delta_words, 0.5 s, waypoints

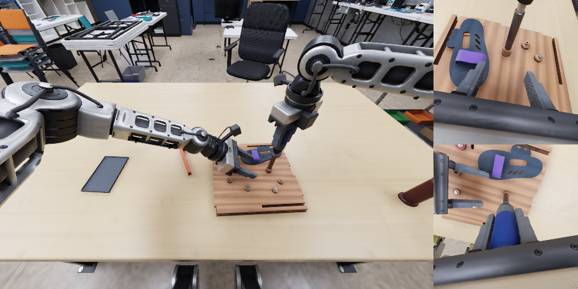R 180 304 302, 0 100 2, 86 -1 50, 32. L 114 426 301, 82 57 0, 0 -1 -100, 64. Base. Head 0 47. Camera 1243, 0 73 68, 100 0 0

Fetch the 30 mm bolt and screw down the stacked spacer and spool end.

R down 6 tipaway 0 close 10 L right 0 B500500500
